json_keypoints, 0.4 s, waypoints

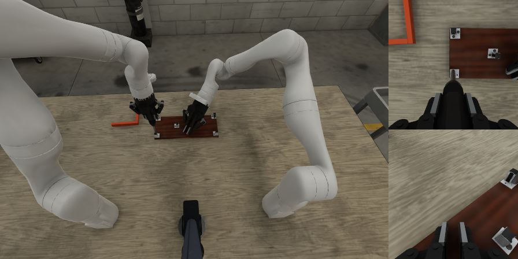R 421 -2 39, -61 51 -61, 64 77 0, 13. L 411 152 174, 5 0 -100, 0 -100 0, 28. Camera -90 -4 813, 55 -3 -84, -5 -100 0
{"right": {"points": [494.3, -63.0, 112.4, 410.7, -15.0, 39.0, 431.8, 10.4, 39.0]}, "left": {"points": [404.4, 152.2, 293.9, 410.6, 128.3, 174.0, 410.6, 176.4, 174.0]}}

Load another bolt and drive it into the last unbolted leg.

{"right": {"points": [494.5, -63.2, 110.0, 411.5, -15.1, 36.1, 432.7, 10.1, 36.1]}, "left": {"points": [404.9, 151.3, 296.3, 410.5, 141.1, 176.4, 410.6, 161.5, 176.4]}}
